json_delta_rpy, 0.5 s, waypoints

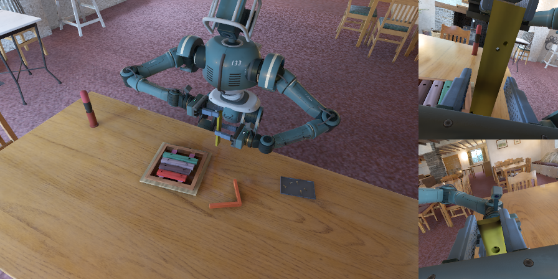R 361 86 1049, 0 100 0, 100 0 0, 31. L 362 100 960, 0 -100 0, -100 0 0, 46. Base. Camera 1203 427 1718, -67 -30 -67, -43 90 3

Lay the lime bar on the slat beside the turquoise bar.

{"right": {"position": {"x": 6.1, "y": -22.4, "z": -0.5}, "rotation": {"roll": -1.4, "pitch": -0.3, "yaw": -0.1}, "grip": 0.00}, "left": {"position": {"x": 3.7, "y": 37.2, "z": 2.3}, "rotation": {"roll": 2.9, "pitch": -1.0, "yaw": 0.0}}, "base": {"forward": 0.0, "left": 0.3, "turn_left": 0.0}}
